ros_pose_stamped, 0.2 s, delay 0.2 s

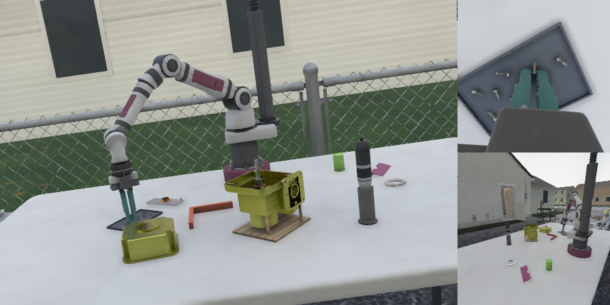R 319 -367 776, 10 3 -99, 37 -93 1, 6. Camera 1689 -28 1258, -97 -2 -23, 2 99 -14
pose: {position: {x: 0.3191, y: -0.3670, z: 0.7759}, orientation: {x: -0.980, y: -0.190, z: -0.053, w: 0.006}}
gripper: {position: 0.0061}

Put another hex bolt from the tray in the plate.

pose: {position: {x: 0.3130, y: -0.3659, z: 0.7881}, orientation: {x: -0.987, y: -0.147, z: -0.064, w: 0.026}}
gripper: {position: 0.0002}
